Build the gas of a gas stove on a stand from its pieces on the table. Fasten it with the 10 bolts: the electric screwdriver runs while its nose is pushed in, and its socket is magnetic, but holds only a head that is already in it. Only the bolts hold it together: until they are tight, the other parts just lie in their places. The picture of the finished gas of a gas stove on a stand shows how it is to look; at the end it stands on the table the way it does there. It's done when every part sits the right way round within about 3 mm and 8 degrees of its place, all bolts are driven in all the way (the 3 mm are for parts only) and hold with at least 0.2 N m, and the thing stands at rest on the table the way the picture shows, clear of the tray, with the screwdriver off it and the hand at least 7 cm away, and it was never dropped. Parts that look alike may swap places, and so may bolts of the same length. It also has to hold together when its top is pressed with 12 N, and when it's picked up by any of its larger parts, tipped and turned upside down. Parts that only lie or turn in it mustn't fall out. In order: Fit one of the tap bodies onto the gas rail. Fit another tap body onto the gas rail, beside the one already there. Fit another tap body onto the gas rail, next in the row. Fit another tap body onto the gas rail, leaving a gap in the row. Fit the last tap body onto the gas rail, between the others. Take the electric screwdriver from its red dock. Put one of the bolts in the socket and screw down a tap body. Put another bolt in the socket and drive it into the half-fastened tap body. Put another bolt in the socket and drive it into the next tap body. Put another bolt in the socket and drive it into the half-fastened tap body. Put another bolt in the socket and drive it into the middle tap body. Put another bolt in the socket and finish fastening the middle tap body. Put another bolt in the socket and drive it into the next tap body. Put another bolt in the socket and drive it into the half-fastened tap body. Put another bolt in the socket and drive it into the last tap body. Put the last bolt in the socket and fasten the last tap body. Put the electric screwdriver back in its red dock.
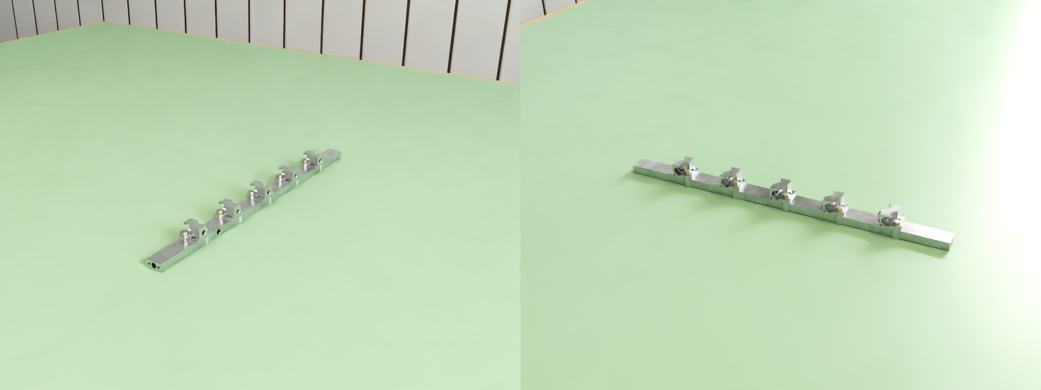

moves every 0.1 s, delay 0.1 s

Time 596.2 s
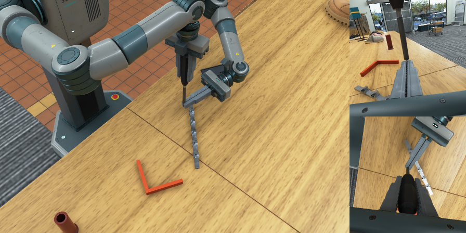C553 R508692437499600500583501444028e438641392 L508729437419510442442499582001e539698554

R497499501500527499500
R497499500500527499500
R497499499500527499500
R498499499500528500500
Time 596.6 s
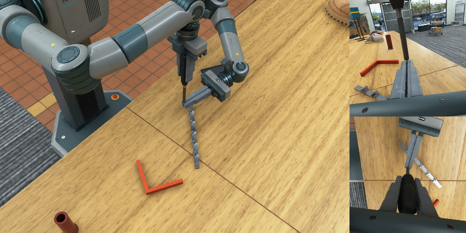C553 R508692437500600500564500423028e437640392 L508729437419510442442499582002e539698554

R499500499500528500500
R500500500500528500500
R500500501500527500500
R499499501500527499500
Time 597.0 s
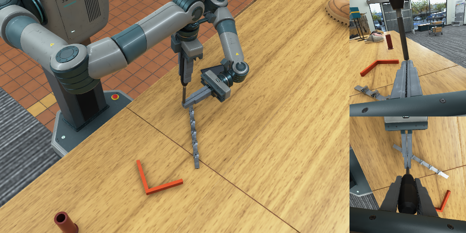C553 R508693437500600501539501408028e437639392 L508729437419510442442499581001e539698554

R498499501500527499500
R498499501500527499500
R498500500500524499500
hold
